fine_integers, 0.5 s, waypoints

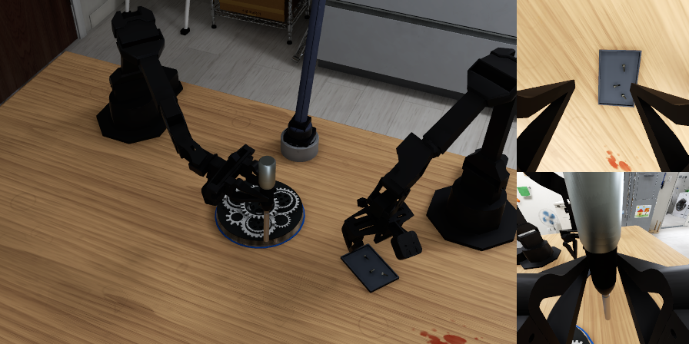R 391 81 222, 11 97 -20, 99 -11 0, 30. L 329 281 92, -3 -22 -98, -79 60 -11, 66. Camera 1323 502 1231, -66 -31 -68, -41 91 -1
39082,8150,22203,-14494,-12926,-11781,2966,32899,28074,9164,13252,-26992,2764,6563

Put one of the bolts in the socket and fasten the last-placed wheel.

39085,8155,22212,-14500,-12927,-11776,2483,33375,32028,6257,12033,-28816,-39,6563
